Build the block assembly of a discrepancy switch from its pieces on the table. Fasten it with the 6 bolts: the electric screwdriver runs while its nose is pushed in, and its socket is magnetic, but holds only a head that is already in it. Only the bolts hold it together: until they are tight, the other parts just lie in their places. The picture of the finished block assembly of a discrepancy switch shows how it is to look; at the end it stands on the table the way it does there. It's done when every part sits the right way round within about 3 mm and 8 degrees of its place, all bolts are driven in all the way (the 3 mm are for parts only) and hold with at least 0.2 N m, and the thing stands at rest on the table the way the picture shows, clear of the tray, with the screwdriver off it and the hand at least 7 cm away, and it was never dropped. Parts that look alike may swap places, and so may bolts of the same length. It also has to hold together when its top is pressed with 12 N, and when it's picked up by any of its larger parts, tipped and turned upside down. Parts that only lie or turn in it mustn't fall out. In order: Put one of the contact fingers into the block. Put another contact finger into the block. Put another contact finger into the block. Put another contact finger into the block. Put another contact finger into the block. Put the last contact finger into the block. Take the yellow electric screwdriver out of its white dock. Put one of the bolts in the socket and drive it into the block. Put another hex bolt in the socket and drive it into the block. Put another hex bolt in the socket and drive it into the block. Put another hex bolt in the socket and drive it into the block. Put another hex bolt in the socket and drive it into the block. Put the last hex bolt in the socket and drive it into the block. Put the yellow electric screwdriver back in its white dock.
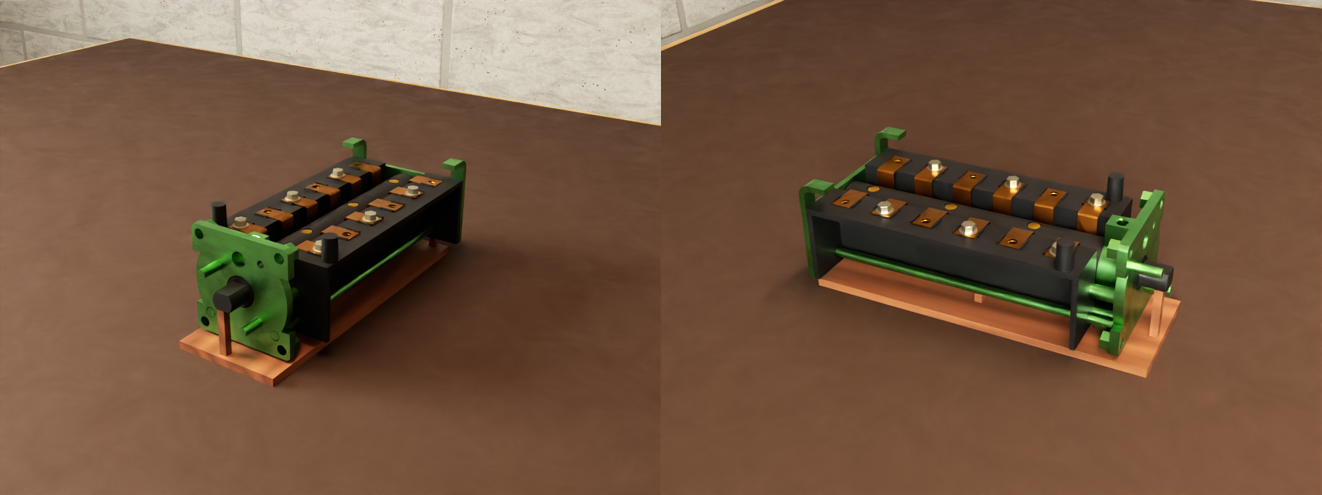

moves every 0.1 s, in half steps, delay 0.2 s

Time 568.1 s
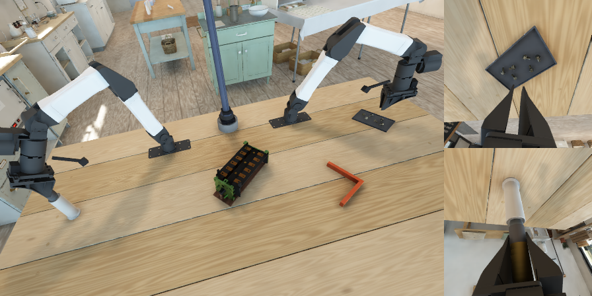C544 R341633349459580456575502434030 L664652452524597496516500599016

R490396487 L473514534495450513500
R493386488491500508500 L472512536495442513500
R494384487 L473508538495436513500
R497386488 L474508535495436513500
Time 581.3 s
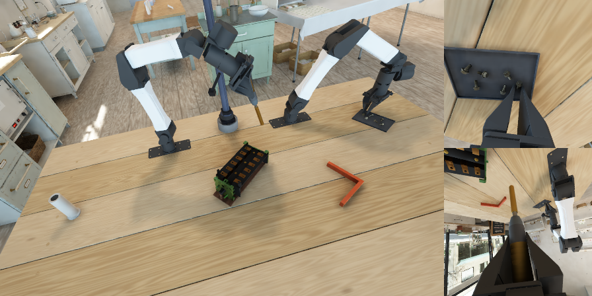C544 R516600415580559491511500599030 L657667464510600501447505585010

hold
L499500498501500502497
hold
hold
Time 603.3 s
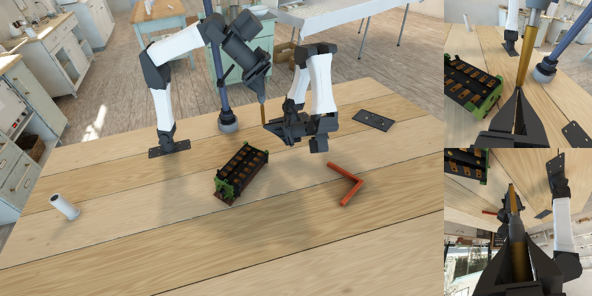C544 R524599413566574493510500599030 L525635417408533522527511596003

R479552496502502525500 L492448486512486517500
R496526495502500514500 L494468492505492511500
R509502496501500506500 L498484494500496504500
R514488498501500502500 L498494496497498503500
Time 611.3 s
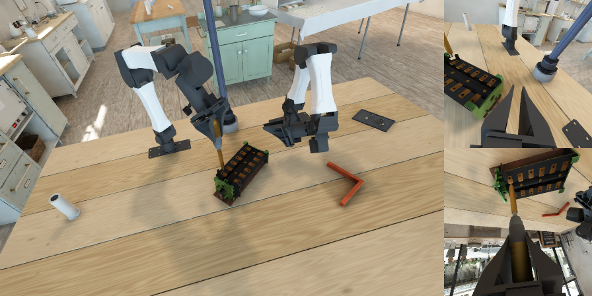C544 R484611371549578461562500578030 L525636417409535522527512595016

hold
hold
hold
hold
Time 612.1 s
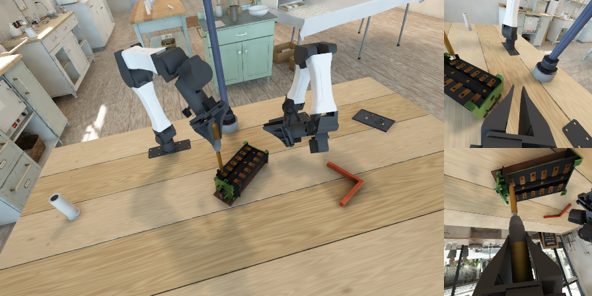C544 R483612371548578461563500578030 L525636417409535522527512595016

hold
hold
hold
hold
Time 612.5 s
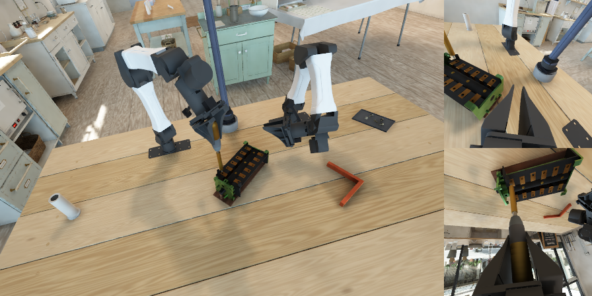C544 R483612371548578461563500578030 L525636417409535522527512595016

hold
hold
hold
hold
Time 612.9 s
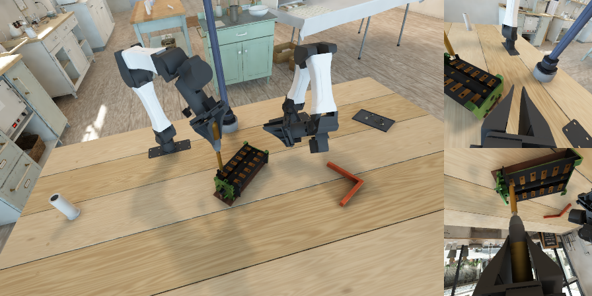C544 R483612371548578461563500578030 L525636417409535522527512595016

hold
hold
hold
hold
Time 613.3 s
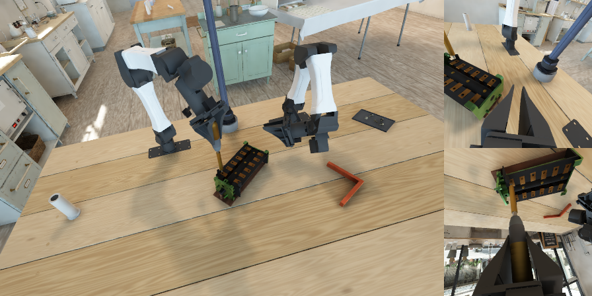C544 R483612371548578461563500578030 L525636417409535522527512595016

hold
hold
hold
hold
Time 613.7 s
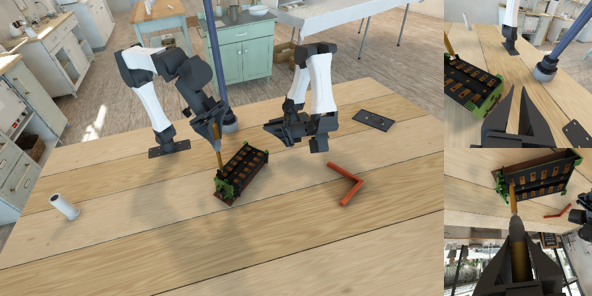C544 R483612371548578461563500578030 L525636417409535522527512595016

hold
hold
hold
hold
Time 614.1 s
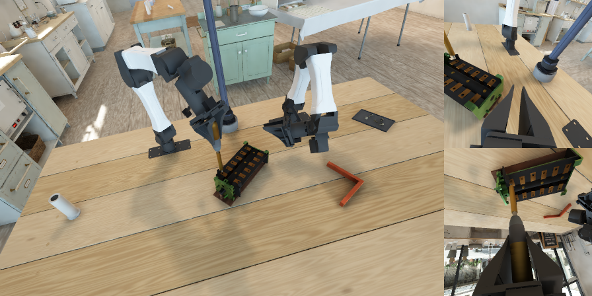C544 R483612371548578461563500578030 L525636417409535522527512595016

hold
hold
hold
hold
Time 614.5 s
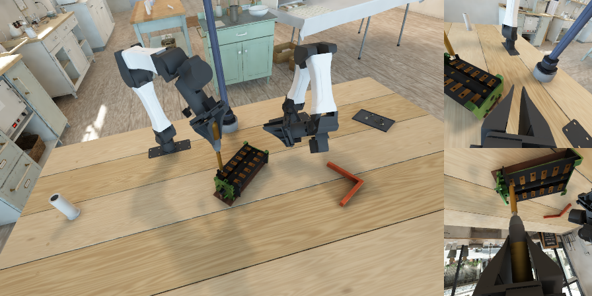C544 R483612371548578461563500578030 L525636417409535522527512595016

hold
hold
hold
hold
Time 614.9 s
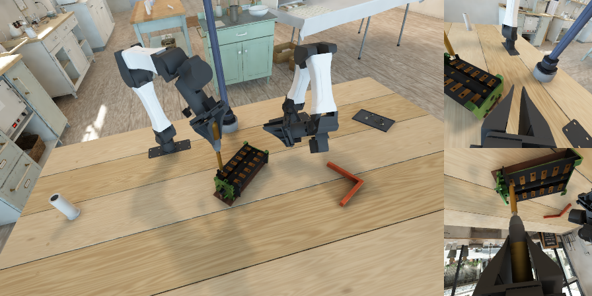C544 R483612371548578461563500578030 L525636417409535522527512595016

hold
hold
hold
hold
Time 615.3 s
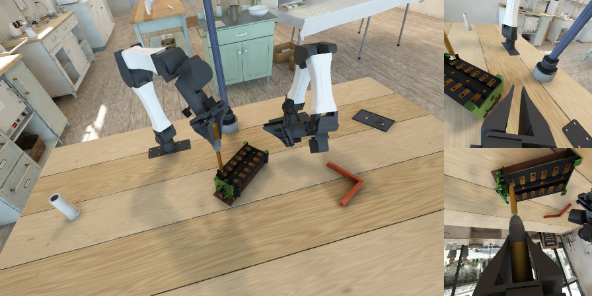C544 R483612371548578461563500578030 L525636417409535522527512595016

hold
hold
hold
hold
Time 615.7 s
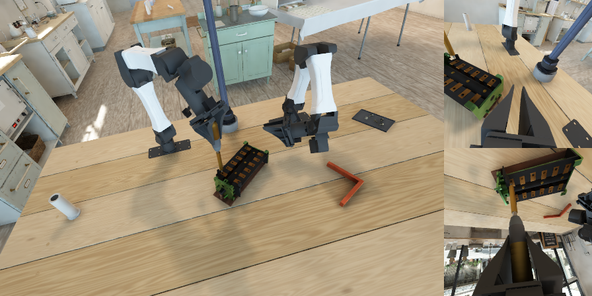C544 R483612371548578461563500578030 L525636417409535522527512595016

hold
R511480491492500491500
R514484492494498492500
R516488491495498493500
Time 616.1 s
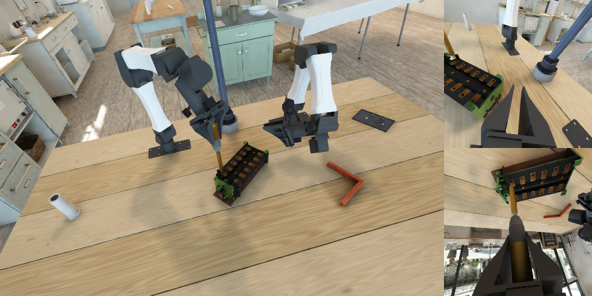C544 R484612372549578461562500578030 L525636417409535522527512595016

R518492492496498495500
hold
R514488492
hold
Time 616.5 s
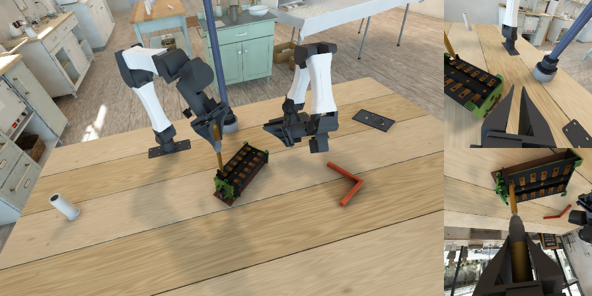C544 R484614371548579462562500579030 L525636417409535522527512595016

hold
hold
hold
hold
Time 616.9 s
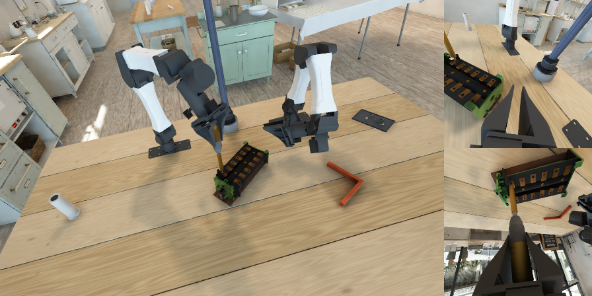C544 R484614372548579462562500579030 L525636417409535522527512595016

hold
hold
hold
hold
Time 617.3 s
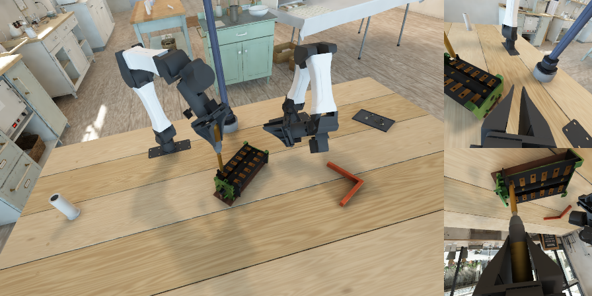C544 R484614372548579462562500579030 L525636417409535522527512595016

hold
hold
hold
hold
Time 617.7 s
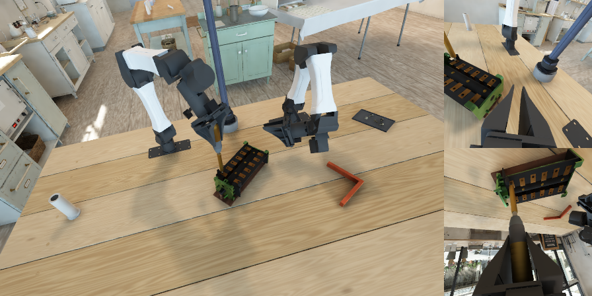C544 R484614372548579462562500579030 L525636417409535522527512595016

hold
hold
hold
hold
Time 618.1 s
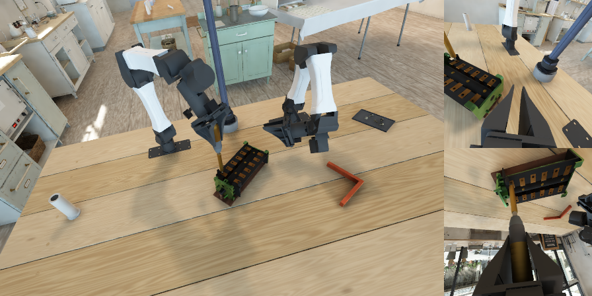C544 R484614372548579462562500579030 L525636417409535522527512595016

hold
hold
hold
hold
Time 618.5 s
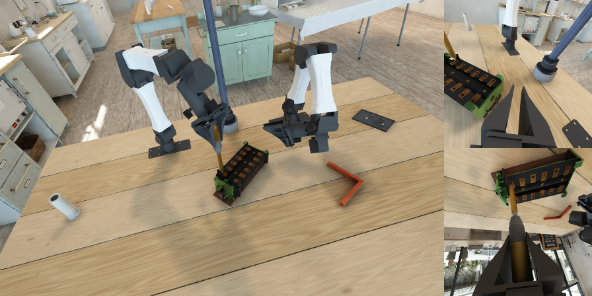C544 R484614372548579462562500579030 L525636417409535522527512595016

hold
hold
hold
hold
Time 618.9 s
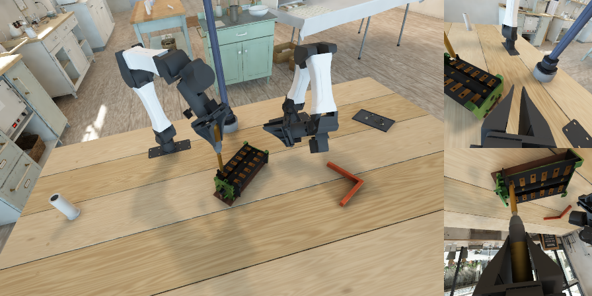C544 R484614372548579462562500579030 L525636417409535522527512595016

hold
hold
hold
hold
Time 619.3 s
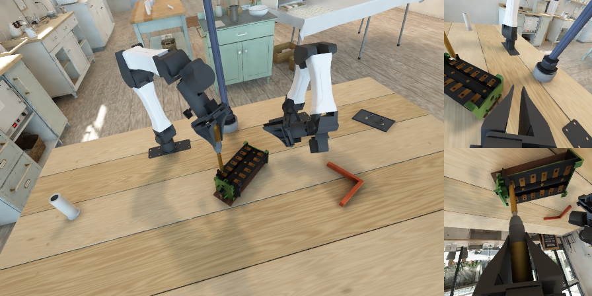C544 R484614372548579462562500579030 L525636417409535522527512595016

hold
hold
hold
hold
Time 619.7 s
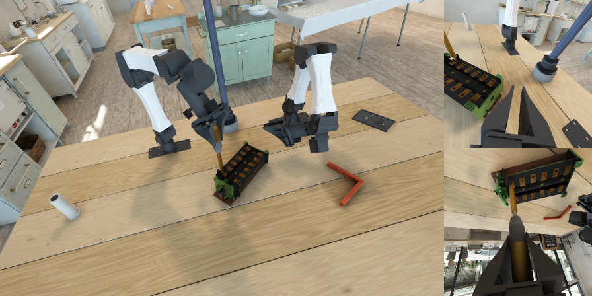C544 R484614372548579462562500579030 L525636417409535522527512595016

hold
hold
hold
hold
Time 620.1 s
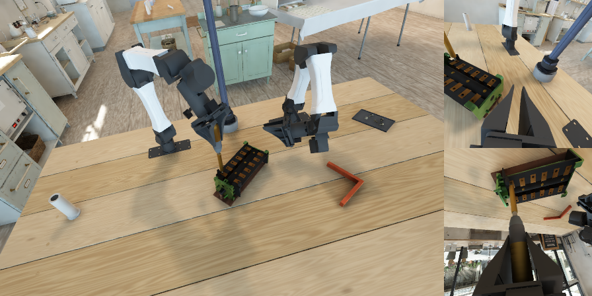C544 R484614372548579462562500579030 L525636417409535522527512595016

hold
hold
hold
hold
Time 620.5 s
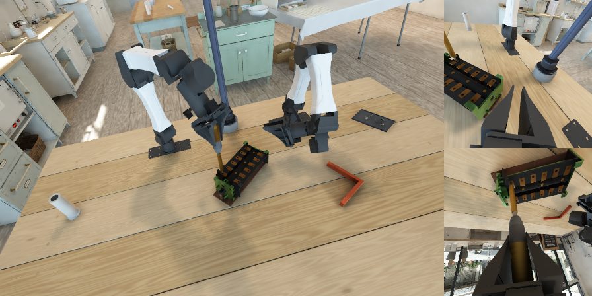C544 R484614372548579462562500579030 L525636417409535522527512595016

hold
hold
hold
R513484490
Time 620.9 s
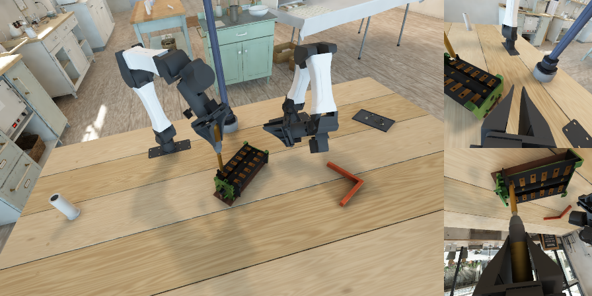C544 R484614372548579463562500579030 L525636417409535522527512595016

R512488488495500493500
R512492488496500495500
R512494488496500495500
R512492488496500495500
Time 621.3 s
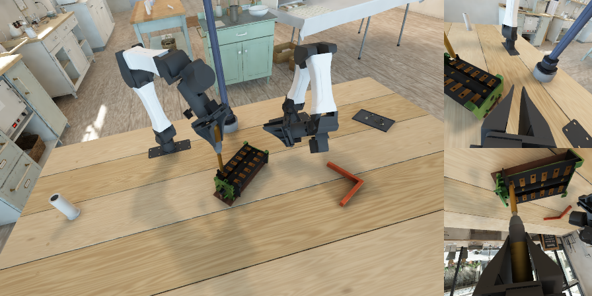C544 R484615371547580463562500578030 L525636417409535522527512595016

R512492488496500495500
R513492490496500495500
R511494491496500495500
R509494490498500496500
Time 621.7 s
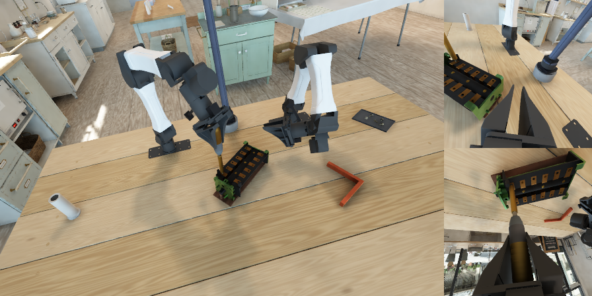C544 R485616371546581464562500578030 L525636417409535522527512595016

R508496492498500496500
R507496495499500498500
R507498495
hold
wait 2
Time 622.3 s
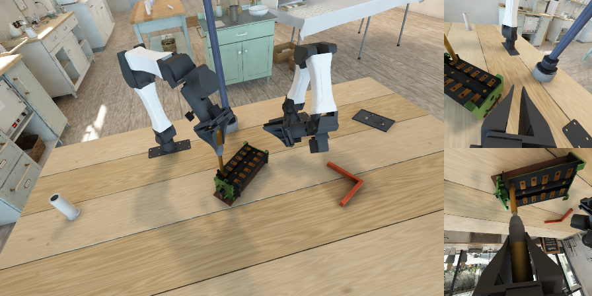C544 R485617371545582465562499578030 L525636417409535522527512595016

hold
hold
hold
hold
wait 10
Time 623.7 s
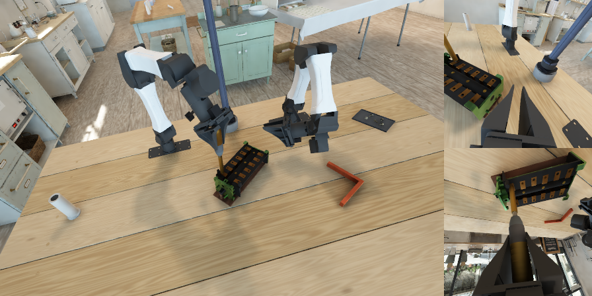C544 R485617371545582465562499578030 L525636417409535522527512595016

hold
hold
hold
hold
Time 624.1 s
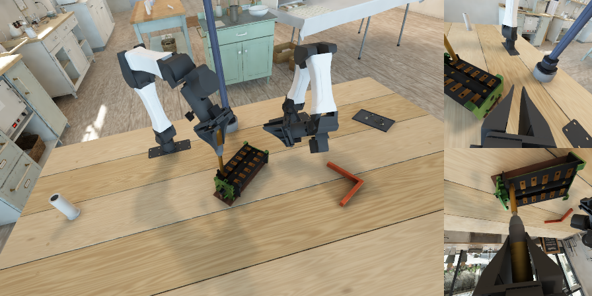C544 R485617371545582465562499578030 L525636417409535522527512595016

hold
hold
hold
hold
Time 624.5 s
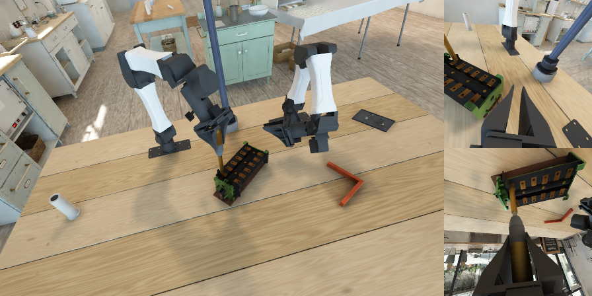C544 R485617371545582465562499578030 L525636417409535522527512595016

hold
hold
hold
hold
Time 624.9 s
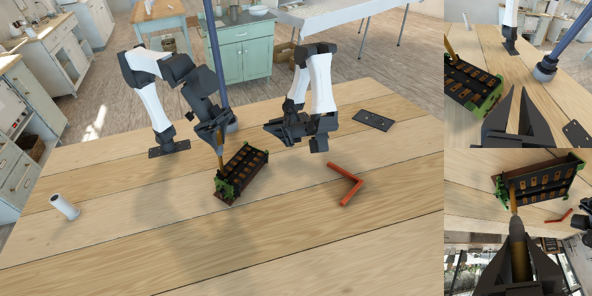C544 R485617371545582465562499578030 L525636417409535522527512595016

hold
hold
hold
hold
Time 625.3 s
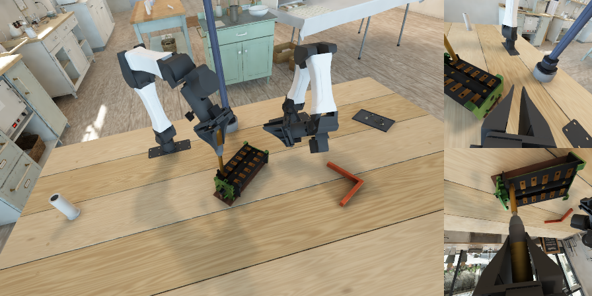C544 R485617371545582465562499578030 L525636417409535522527512595016

hold
hold
hold
hold
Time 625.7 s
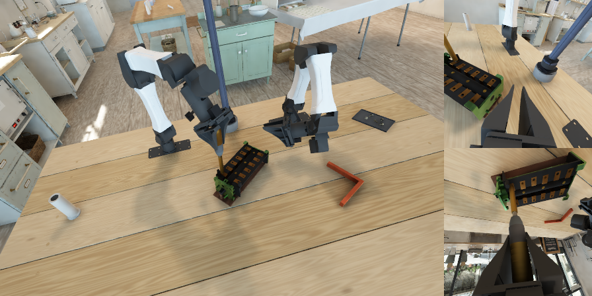C544 R485617371545582465562499578030 L525636417409535522527512595016

hold
hold
hold
hold
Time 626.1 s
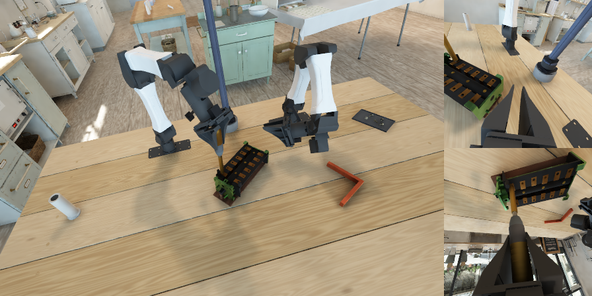C544 R485617371545582465562499578030 L525636417409535522527512595016

hold
R505498496497500497500
R504496500496500495500
R501498502496502495500
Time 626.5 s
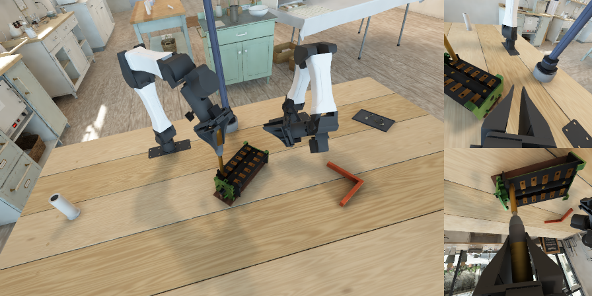C544 R485617371545582465562500579030 L525636417409535522527512595016

R498502505497502497500
R494508507499502503500
R491516508502500506500
R487522510506500508500
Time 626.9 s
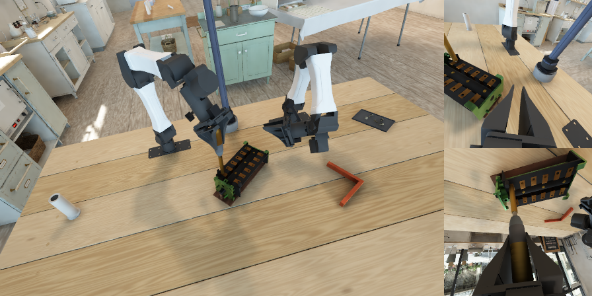C544 R485617371546581463563500578030 L525636417409535522527512595016

R486528513508500509500
R487534516511500510500
R487540516512500512500
R486544517513500514500
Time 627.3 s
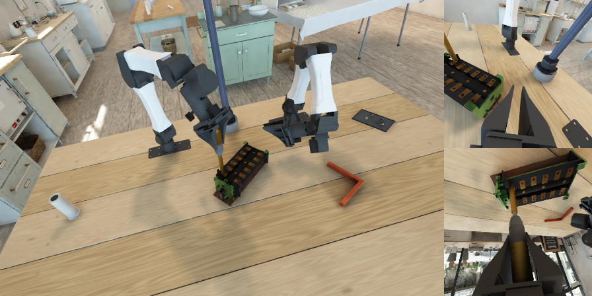C544 R485617371546581463563500578030 L525636417409535522527512595016

R480550520515500515500
R477554523517500519500
R476558526520500520500
R474562526520500522500
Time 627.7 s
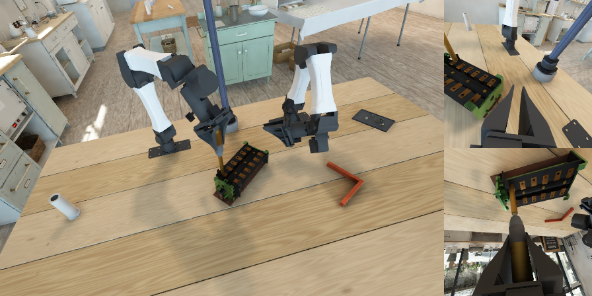C544 R485618371546581463562500578030 L525636417409535522527512595016

R473564529
R472566530521500524500
R466570532525500526500
R461572535525500528500
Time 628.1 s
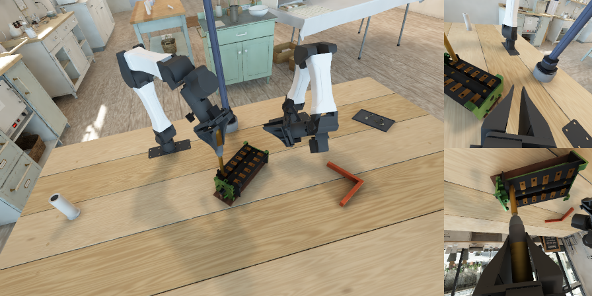C544 R485619372546581463562500578030 L525636417409535522527512595016

R458576538526500530500
R457576541529500531500
R454578540
hold
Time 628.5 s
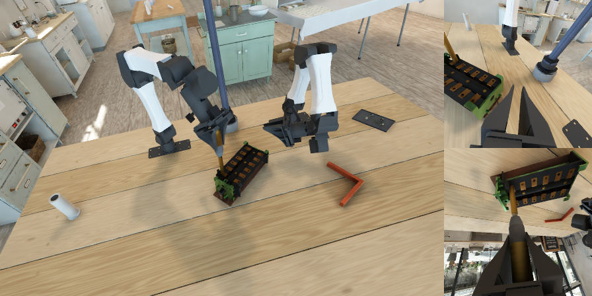C544 R485619371546581463563500578030 L525636417409535522527512595016

R457578541
hold
hold
hold
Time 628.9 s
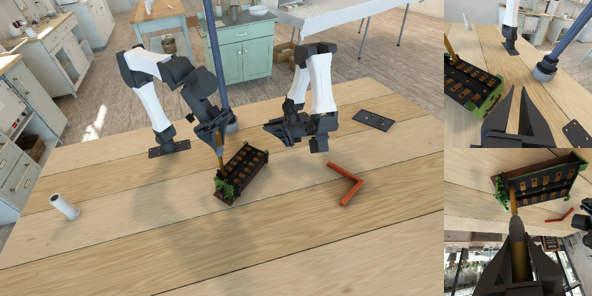C544 R485619371546581463563500578030 L525636417409535522527512595016

hold
hold
hold
hold
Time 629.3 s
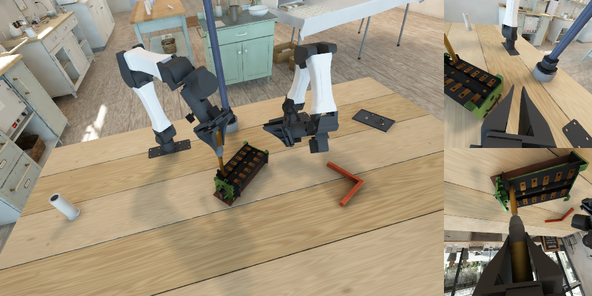C544 R485619371546581463563500578030 L525636417409535522527512595016

hold
hold
hold
hold
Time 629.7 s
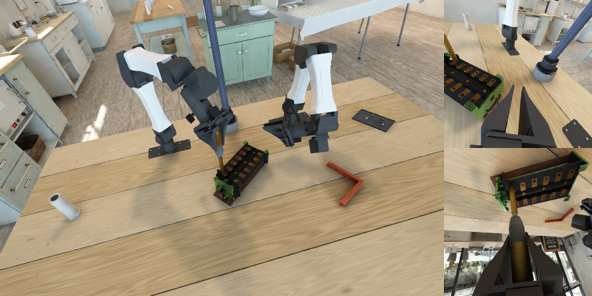C544 R485619371546581463563500578030 L525636417409535522527512595016

hold
hold
hold
hold
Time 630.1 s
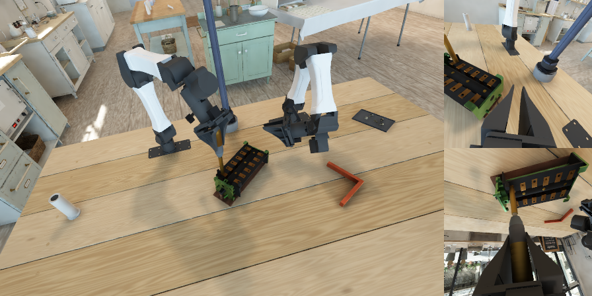C544 R485620372546581463562501579030 L525636417409535522527512595016

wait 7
R458572538
R467556530521502524500
R478534520515502515500
R488520512510502509500
R495508504506502504500
R504498500502502499500
R509488496498502496500
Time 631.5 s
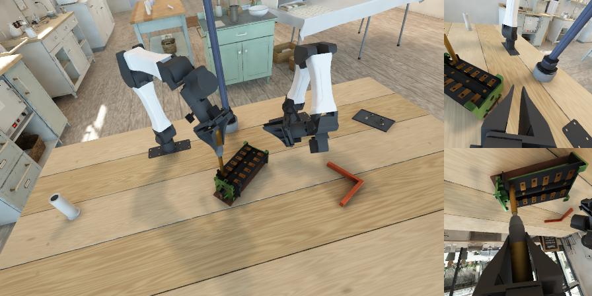C544 R485618371547580463562500579030 L525636417409535522527512595016

R511480491494502492500
R516470487491502489500
R521460482489502485500
R524448479486500482500
R527438477482500479500
R531432476479500476500
R530432474
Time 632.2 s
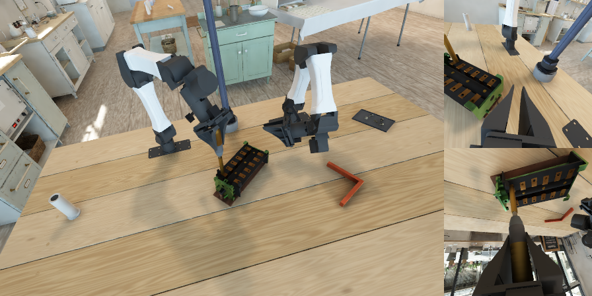C544 R485618371547580462562500578030 L525636417409535522527512595016

R528438475482500479500
R517454484490500487500
R508470492496500495500
R502480499500500500500
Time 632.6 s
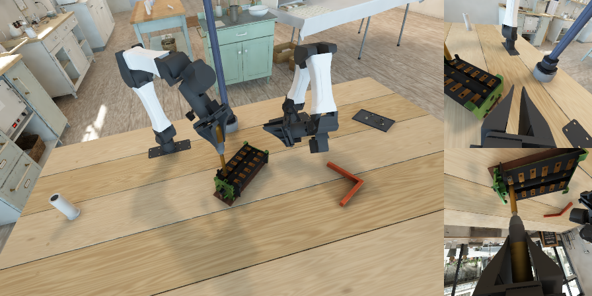C544 R486613370551576459563500578030 L525636417409535522527512595016

R500482500503500501500
R503480497500500500500
hold
R509478490
